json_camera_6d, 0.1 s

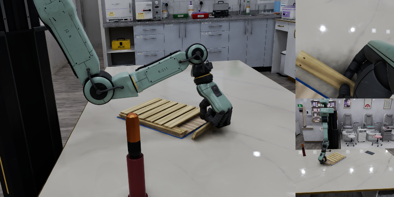R 228 98 1048, -15 86 49, 72 44 -54, 0, tips 22 42 128, 25 64 130, 8 54 77, -13 50 69. Base. Camera 445, -5 -95 -32
{"arm": {"position": [0.228, 0.098, 1.048], "rotation": [0.674, -0.273, 0.687, 0.723, 0.436, -0.536], "gripper": 0.000, "thumb": [0.022, 0.042, 0.128], "index": [0.025, 0.064, 0.130], "middle": [0.008, 0.054, 0.077], "ring": [-0.013, 0.050, 0.069]}, "base": [0.000, 0.000, 0.000]}

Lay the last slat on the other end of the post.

{"arm": {"position": [0.232, 0.099, 1.045], "rotation": [0.674, -0.267, 0.688, 0.711, 0.488, -0.506], "gripper": 0.000, "thumb": [0.022, 0.043, 0.128], "index": [0.025, 0.063, 0.130], "middle": [0.008, 0.053, 0.080], "ring": [-0.013, 0.050, 0.070]}, "base": [0.000, 0.000, 0.000]}
